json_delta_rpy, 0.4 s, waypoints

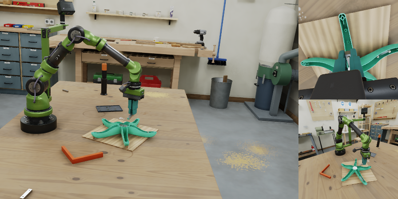R 457 49 100, 0 0 -100, 91 -42 0, 11. Camera 527 -1404 626, 1 95 -30, 100 2 7

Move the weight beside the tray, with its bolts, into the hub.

{"arm": {"position": {"x": 8.1, "y": 18.4, "z": -19.1}, "grip": 0.00}}
